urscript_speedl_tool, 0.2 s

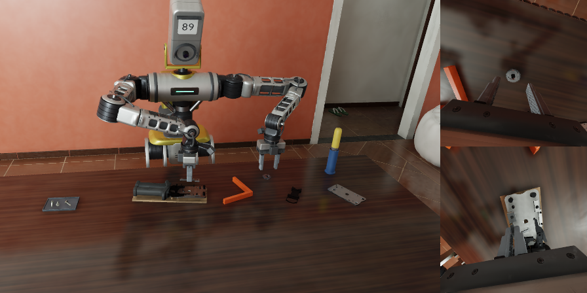R -84 757 1259, 0 100 0, 3 0 -100, 5. L 246 768 1400, 0 100 0, 97 0 23, 56. Base. Camera 823, 2 44 90, 100 -5 0

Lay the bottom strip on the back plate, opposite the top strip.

speedl(in_tool([0.000, -0.009, 0.049, 0.00, 0.00, 0.00]), a=5) # right
rq_move(255) # right
speedl(in_tool([0.000, 0.000, 0.000, 0.00, 0.00, 0.00]), a=5) # left
rq_move(126) # left
set_base([0.000, 0.000, 0.00])
